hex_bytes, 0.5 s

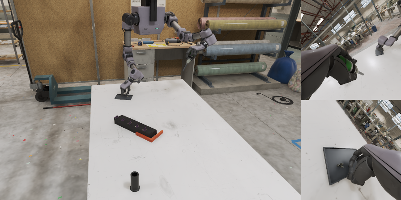R -214 824 1722, -9 99 6, -80 -3 -60, 0, tips 15 40 108, 21 51 110, 5 44 67, -12 42 60, -27 39 54. L 323 452 1654, -36 92 -13, 85 38 35, 28, tips 14 -25 124, 22 -68 125, 5 -68 125, -12 -43 56, -28 -40 51. Base. Camera 831, 1 45 89, 100 -2 0

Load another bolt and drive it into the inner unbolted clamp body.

7E781A704800800800FF0800800800800800800800800800800800800800800800800800800800800800DE9800800800800800800800800800800800800800800800800800800
